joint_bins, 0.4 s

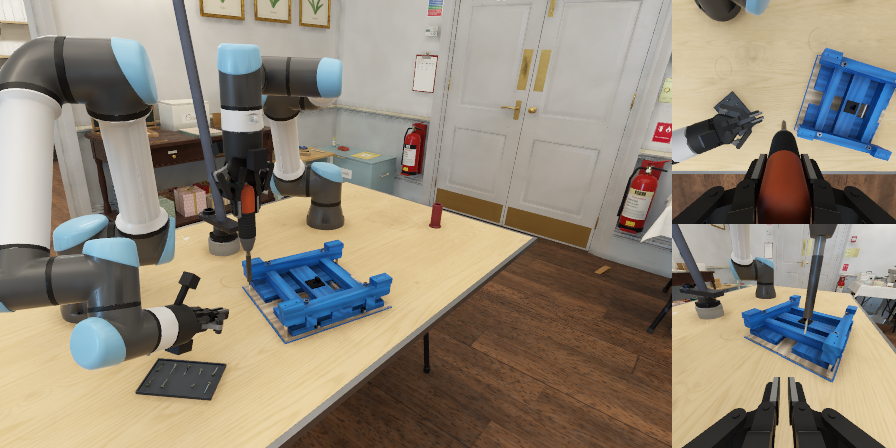R joints -29 16 121 77 50 17, 437 -300 105, -28 88 -38, 95 32 5, 9. L joints 49 34 48 82 90 49, 437 -215 332, 0 0 -100, 0 100 0, 36. Camera 1106 -685 624, -62 69 -38, 73 68 4

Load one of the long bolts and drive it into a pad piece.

137 91 144 201 173 168 30 111 119 147 136 128 111 3
